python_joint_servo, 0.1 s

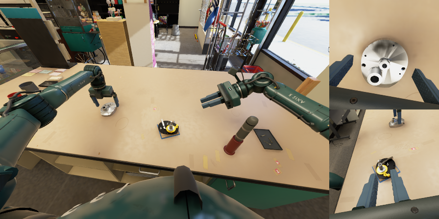R joints 67 44 -65 82 -52 69 -71, 514 -106 180, -8 86 -50, 100 9 0, 24. L joints 71 40 -68 43 -108 86 9, 588 425 42, 0 1 -100, 13 -99 -1, 110. Torso joints 333. Base. Camera 111 11 506, 72 10 -69, 14 -99 0
right.servo_j([1.163, 0.774, -1.141, 1.426, -0.913, 1.203, -1.237])
right.gripper.move(0.024)
left.servo_j([1.242, 0.690, -1.179, 0.759, -1.878, 1.505, 0.159])
left.gripper.move(0.110)
torso.move(0.333)
base.move(0.000, 0.000, 0.000)

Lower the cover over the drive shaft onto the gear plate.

left.servo_j([1.220, 0.680, -1.177, 0.733, -1.873, 1.476, 0.144])
